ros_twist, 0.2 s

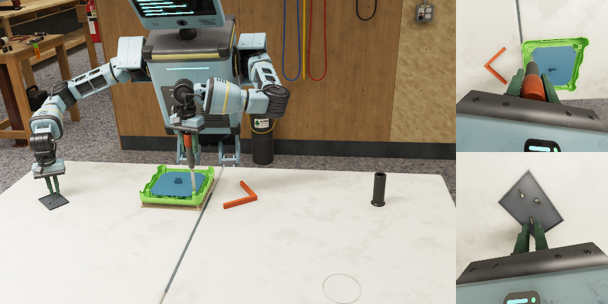R 441 -506 32, 0 0 -100, 40 -91 0, 12. L 455 57 221, 1 -1 -100, -34 -94 0, 34. Base. Camera 1838 442 868, -89 -16 -42, -15 99 -7

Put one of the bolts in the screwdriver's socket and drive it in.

right_twist: {linear: {x: 0.000, y: 0.000, z: 0.000}, angular: {x: 0.00, y: 0.00, z: 0.00}}
right_gripper: {position: 0.012}
left_twist: {linear: {x: 0.003, y: -0.009, z: 0.005}, angular: {x: 0.00, y: 0.00, z: 0.00}}
left_gripper: {position: 0.000}
cmd_vel: {linear: {x: 0.000, y: 0.000}, angular: {z: 0.00}}
